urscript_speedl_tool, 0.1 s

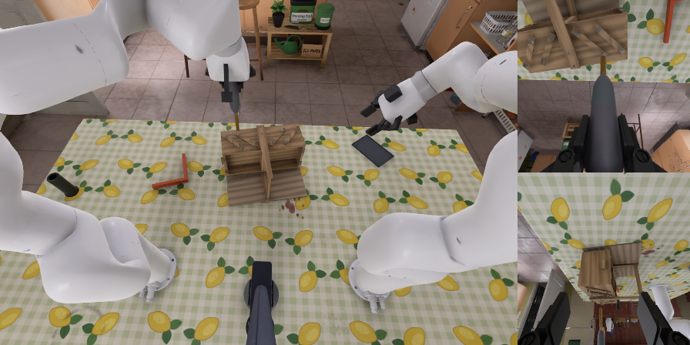R 353 542 556, -57 82 2, -3 0 -100, 75. L -74 420 579, 0 94 34, -100 0 1, 31. Camera 796, 0 83 55, 100 0 0

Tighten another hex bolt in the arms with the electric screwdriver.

speedl(in_tool([0.000, 0.000, 0.000, 0.00, 0.00, 0.00]), a=5) # right
rq_move(41) # right
speedl(in_tool([0.045, -0.013, -0.047, 0.00, 0.00, 0.00]), a=5) # left
rq_move(252) # left
